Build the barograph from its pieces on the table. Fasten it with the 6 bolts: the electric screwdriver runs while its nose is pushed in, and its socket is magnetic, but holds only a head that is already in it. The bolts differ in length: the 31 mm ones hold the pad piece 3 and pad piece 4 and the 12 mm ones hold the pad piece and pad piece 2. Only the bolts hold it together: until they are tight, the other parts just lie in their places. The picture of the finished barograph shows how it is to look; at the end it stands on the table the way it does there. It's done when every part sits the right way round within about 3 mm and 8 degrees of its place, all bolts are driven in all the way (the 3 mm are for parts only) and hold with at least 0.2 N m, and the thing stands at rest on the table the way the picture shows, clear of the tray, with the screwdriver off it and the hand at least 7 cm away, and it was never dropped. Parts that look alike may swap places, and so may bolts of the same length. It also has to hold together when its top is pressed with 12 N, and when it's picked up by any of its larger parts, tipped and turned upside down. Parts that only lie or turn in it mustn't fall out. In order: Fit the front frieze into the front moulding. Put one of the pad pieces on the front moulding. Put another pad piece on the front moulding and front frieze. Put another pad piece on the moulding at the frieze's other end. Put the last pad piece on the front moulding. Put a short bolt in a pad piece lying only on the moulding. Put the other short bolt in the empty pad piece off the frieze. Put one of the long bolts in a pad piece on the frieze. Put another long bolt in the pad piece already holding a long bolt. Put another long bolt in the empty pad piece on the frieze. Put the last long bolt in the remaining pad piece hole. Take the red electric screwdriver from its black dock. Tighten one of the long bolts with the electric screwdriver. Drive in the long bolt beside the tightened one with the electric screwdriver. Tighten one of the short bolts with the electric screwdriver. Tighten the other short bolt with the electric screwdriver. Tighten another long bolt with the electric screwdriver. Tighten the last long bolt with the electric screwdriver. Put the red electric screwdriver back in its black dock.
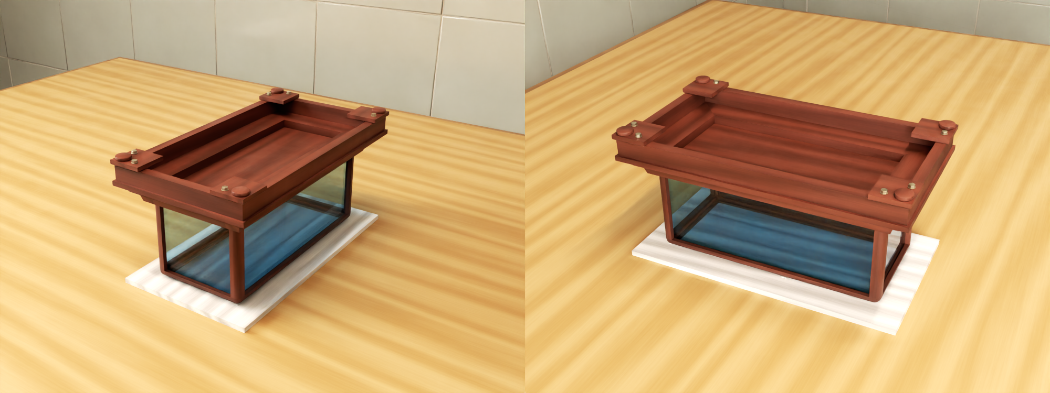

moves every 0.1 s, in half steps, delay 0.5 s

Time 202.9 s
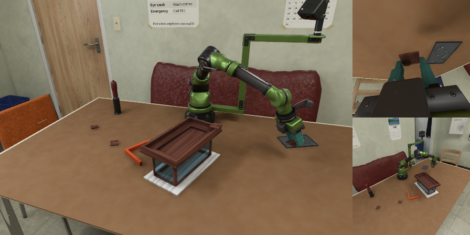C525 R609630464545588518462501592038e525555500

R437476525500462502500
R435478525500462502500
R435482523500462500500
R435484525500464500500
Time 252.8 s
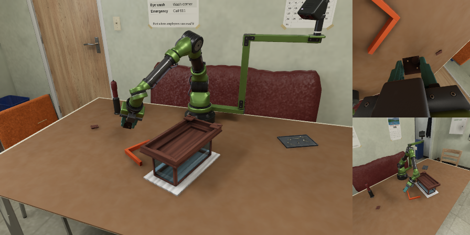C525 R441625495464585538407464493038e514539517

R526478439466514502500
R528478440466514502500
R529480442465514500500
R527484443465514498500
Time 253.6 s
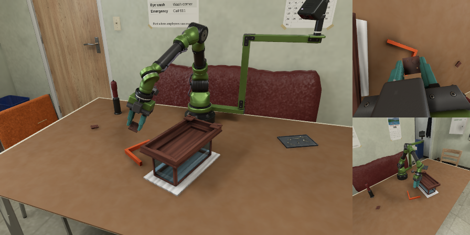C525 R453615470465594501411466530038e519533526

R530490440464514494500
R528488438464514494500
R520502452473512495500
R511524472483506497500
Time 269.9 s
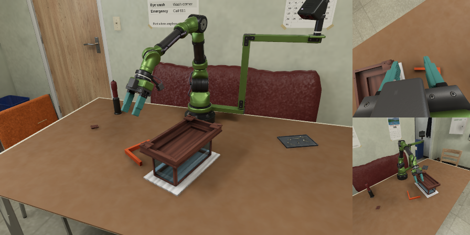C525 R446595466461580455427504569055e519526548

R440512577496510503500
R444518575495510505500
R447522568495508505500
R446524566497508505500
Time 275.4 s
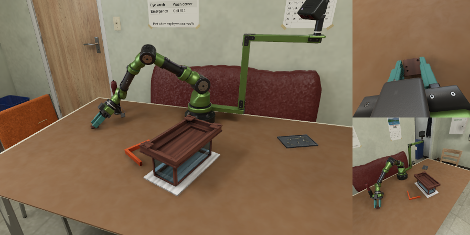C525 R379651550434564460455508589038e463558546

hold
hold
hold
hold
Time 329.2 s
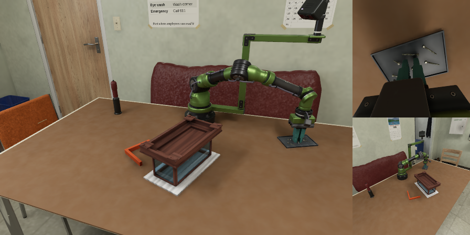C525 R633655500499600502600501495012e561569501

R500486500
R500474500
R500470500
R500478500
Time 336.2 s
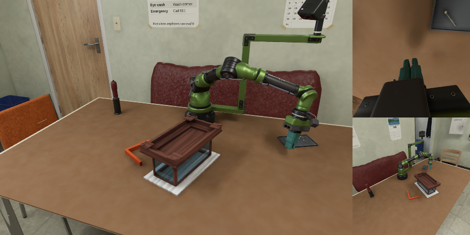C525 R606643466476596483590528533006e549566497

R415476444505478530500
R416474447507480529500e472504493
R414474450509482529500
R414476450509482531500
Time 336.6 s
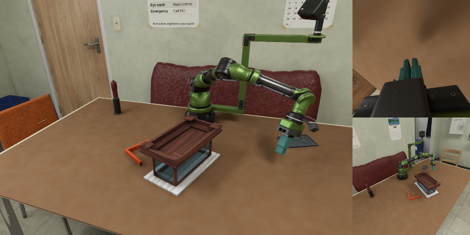C525 R587638449459588476572547551006e544566495

R413476456511482531500
R416472462513484530500
R415472468515486530500e472508493
R414474472515488530500
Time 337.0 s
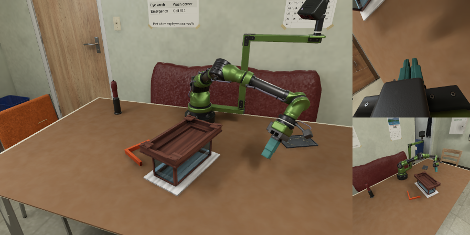C525 R570633438446580473554557563006e538567494

R414476474517488530500
R415476480519490529500
R418476484521492529500
R418476486521492529500e471508495
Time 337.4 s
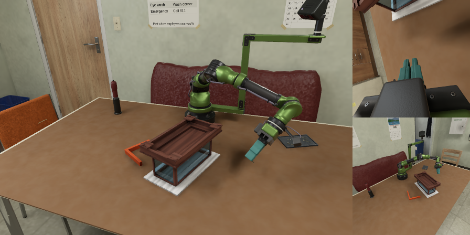C525 R549627428431567473529559575006e533568493

R418476486523494528500
R423478489523494528500
R426476492525496528500
R428472496525498526500
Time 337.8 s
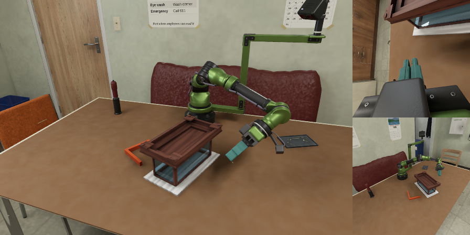C525 R533622424421556476512553584006e527568492

R426470496525500526500e473508498
R431472498526500524500
R431472500528502524500
R433470501528504524500e488500502
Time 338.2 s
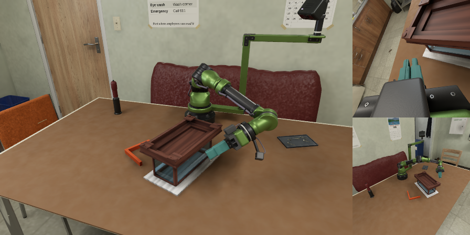C525 R516617421411541481498538593006e521570491

R440482504524504520500
R454500504519502515500
R468514503512502510500
R484522501
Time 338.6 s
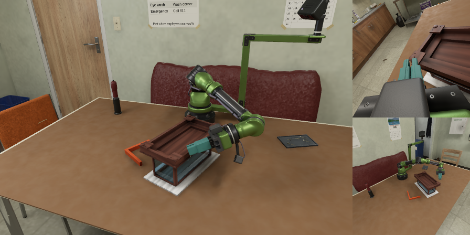C525 R498609421404525489493514599006e516572491

R496518499
R500508498500500500500
R500502500
hold
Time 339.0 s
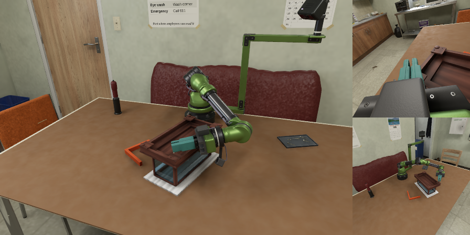C525 R489609421402516494494502600006e513573491

hold
hold
hold
hold
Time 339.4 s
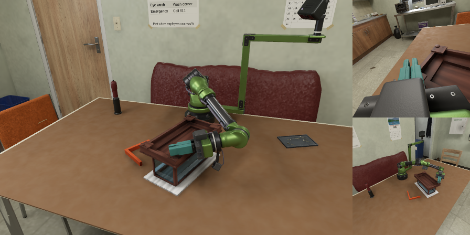C525 R488612421401516494494501600006e513575490

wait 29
R500502500
R500504498e508496501
R498504498
Re510494500
hold
R502500500
hold
hold
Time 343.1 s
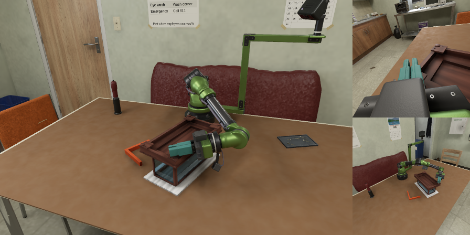C525 R488612421401516494494501600006e514574490

hold
R500502500
R500504500e510496500
R500506500
Re510494500
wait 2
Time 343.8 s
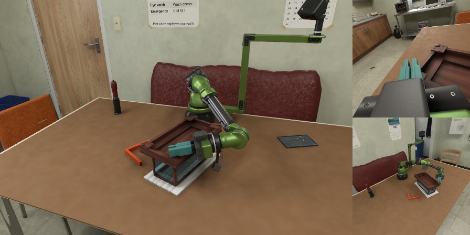C525 R488613421401516494494501600006e515574490

hold
hold
hold
R500502500
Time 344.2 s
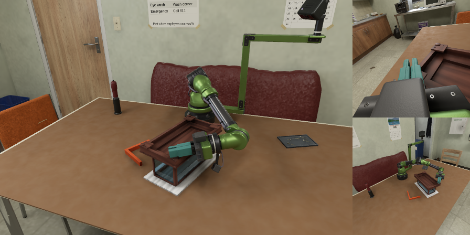C525 R488613421401516494494501600006e518573490

R500504500e510498500
R500506500
hold
hold
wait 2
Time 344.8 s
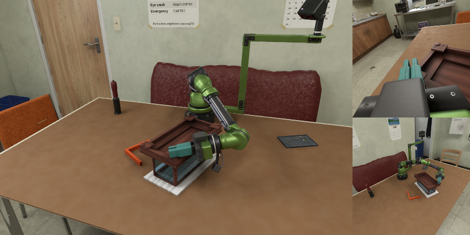C525 R488614421401516494494501600006e518573490

hold
R500500500500500500515
R500500500500500500506
hold
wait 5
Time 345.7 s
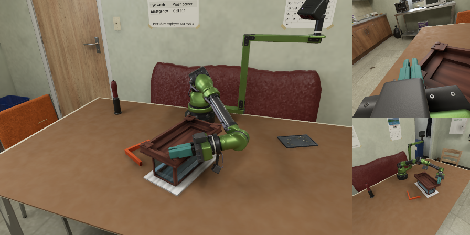C525 R488614421401516494494501600006e519573490

hold
hold
hold
hold
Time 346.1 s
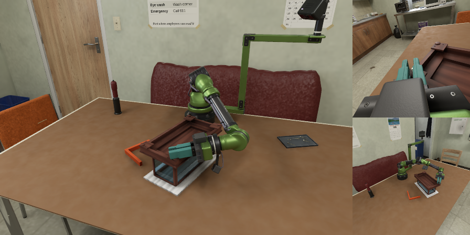C525 R488614421401516494494501600012e519573490

hold
hold
hold
hold
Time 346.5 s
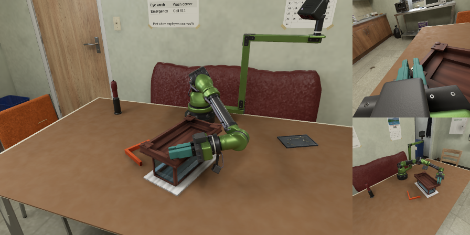C525 R488614421401516494494501600012e519573490

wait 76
R504496499
R516486501
R529472505502496498500
R541460511503490495500
R552454519507484491500
R562456528510476488500
R566462531514472485500
R567468533515470483500
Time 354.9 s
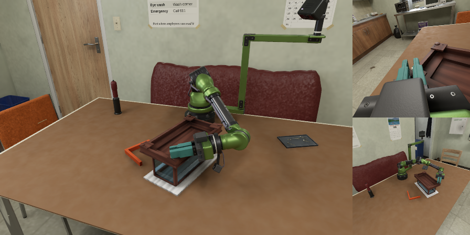C525 R491611421402516493493501600012e520570491

R567474533515470483500
R567480533516470485500
R567486533516470485500
R568490531516470487500
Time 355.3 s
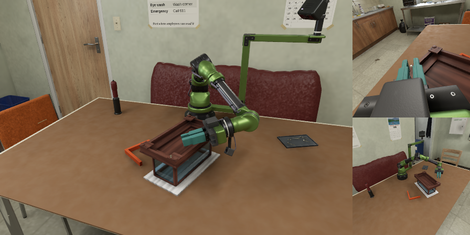C525 R504602427406526477475495597012e520555500

R568492531516470487500
R571492533518470487500e491478530
R571492533518470487500
R569496533518470489500
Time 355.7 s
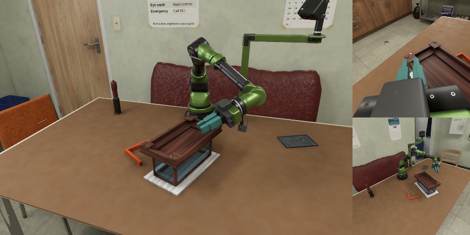C525 R519597435418540460452488587012e518544511

R569500535518470489500
R569504535518470489500e490492514
R569508535519470491500
R571510534519470491500
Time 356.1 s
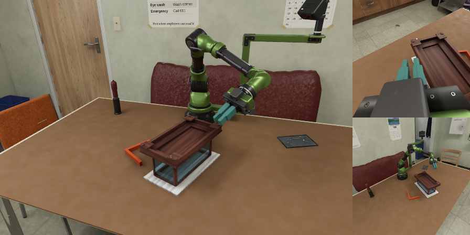C525 R533595441431552450434484573012e516538518

R571512536519470493500e495504493
R570516541521470492500
R570520541521470492500
R572522538521470492500
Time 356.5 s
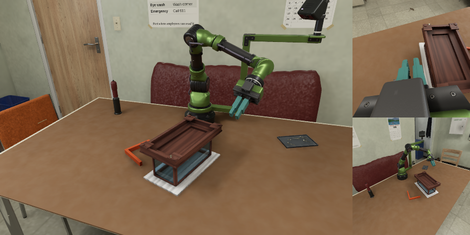C525 R548595449448564443418481553012e515536522

R574524540521470494500e505520471
R570526541519468495500
R566530541519468495500
R566532543522470496500
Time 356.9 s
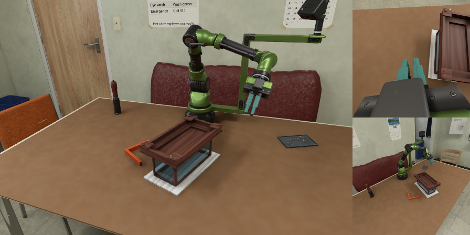C525 R566599459468577444406480527012e514538520

R568532543522470496500
R570534541522470496500e525536457
R568536541522470498500
R566540543522468498500
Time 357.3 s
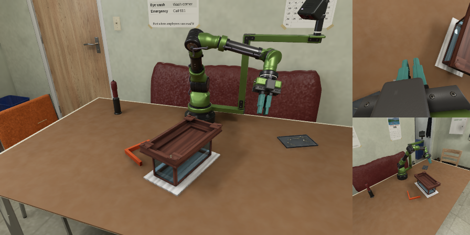C525 R579604467482585450402481504012e516542513

R564546544520468499500
R564548542520470501500
R564550540520470501500e550556463
R566552541520468501500
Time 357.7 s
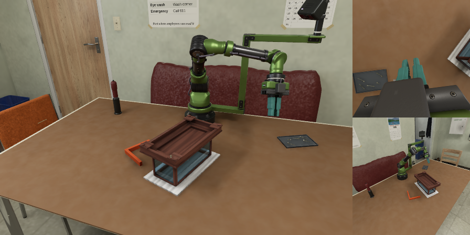C525 R596612478495593464404485475012e522549505

R564556544521468503500
R562560542521470503500
R555566539519472503500
R545572535515478504500e549566488
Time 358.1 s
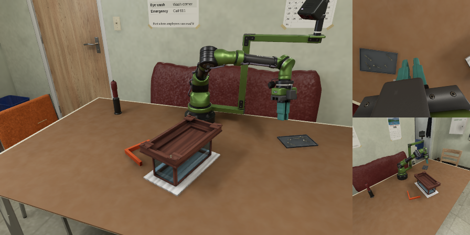C525 R609621486501597477412490454012e532559497

R531568525510486500500
R514556512504494499500
R504538501
hold
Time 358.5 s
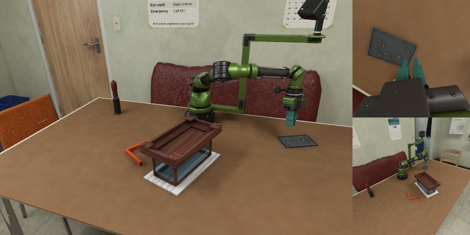C525 R623634496502600493426497433012e546573493

R500502500
R500500500
hold
hold
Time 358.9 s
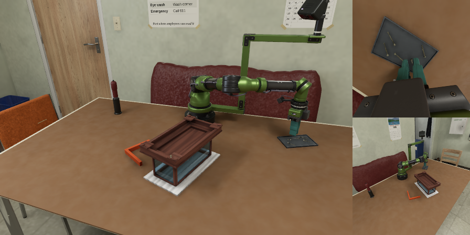C525 R628648501501600499432500427012e551582491

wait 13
R500508500
R500520500
R500526502
R502524502
R502518500
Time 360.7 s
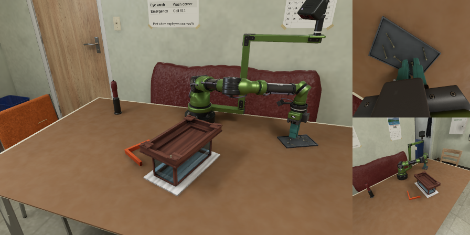C525 R628649500501600499432500427012e551582491

R500514498
R500508500
R500504500
R500504500500500500488
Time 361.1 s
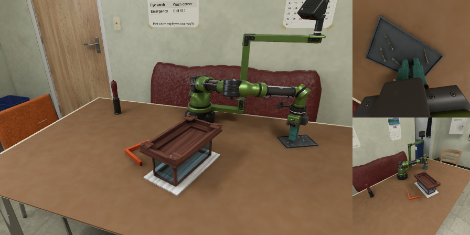C525 R628654501501600499432500427012e552585491

hold
hold
hold
hold
hold
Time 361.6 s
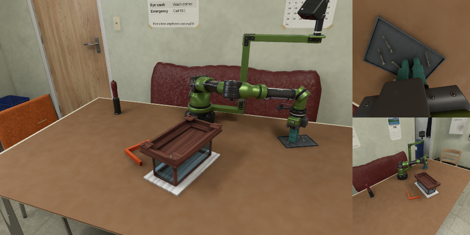C525 R628655501501600499432500427012e552586491

R500502500
R502494500
R502484502
R500472502e498488502
R498468502
R498480500
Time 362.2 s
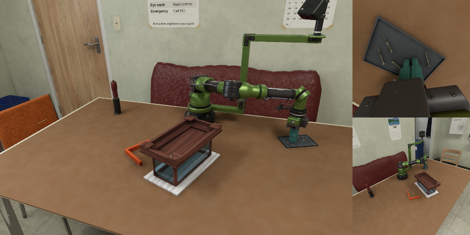C525 R628655500501600499432500427006e552586491

hold
hold
R500500500
hold
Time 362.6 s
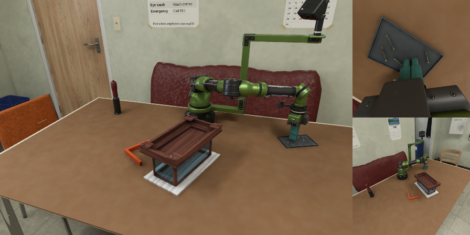C525 R628650501501600499432500427006e551583491

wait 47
R498498500
R485492494492508499500
R467482485484518499500
R452478482480524499500
R446480483478528500500
R444480481475528498500e461450511
R444476479475528498500
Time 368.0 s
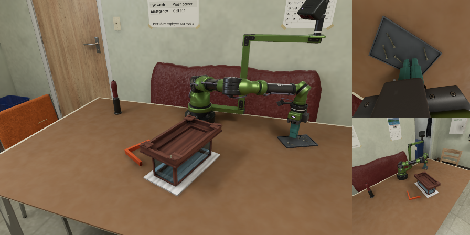C525 R628649501501600498431500427006e550581491

R444474479476528500500
R446476479476528500500
R446478479476526500500
R444478481476526500500e480456528
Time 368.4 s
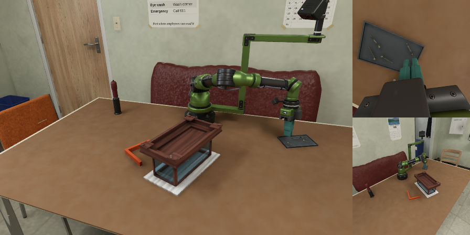C525 R616644496501598479417489445006e541570493

R444476483476528500500
R445472485476528500500
R442472484476526500500
R442474484474526500500
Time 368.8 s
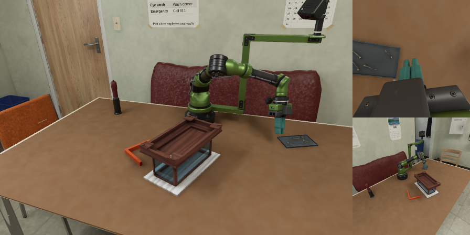C525 R604639491495592462408481466006e535558499

R442474482474526500500e494464538
R442472482474526500500
R442472482474526502500
R445472485474526502500
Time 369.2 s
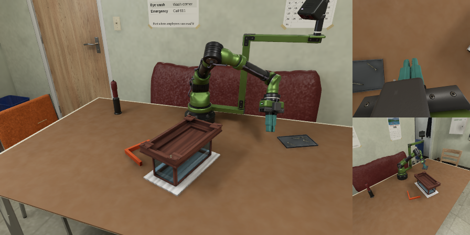C525 R593634488488585448403478487006e532547507

R443470485474524502500
R441468486472524503500
R439468486472524503500e503484530
R439470486472524503500
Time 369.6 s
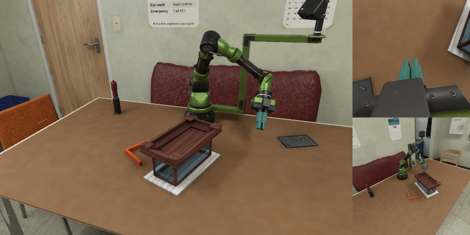C525 R578627483474571435403478514006e531540516

R438472484472524505500
R440472484472524505500
R437470487470522505500
R435470487470522505500
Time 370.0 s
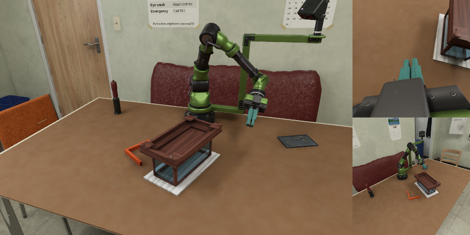C525 R567621480462558428408482533006e532534524

R435466487471522507500
R439466486473522507500
R447482489477518506500
R458500491481512505500
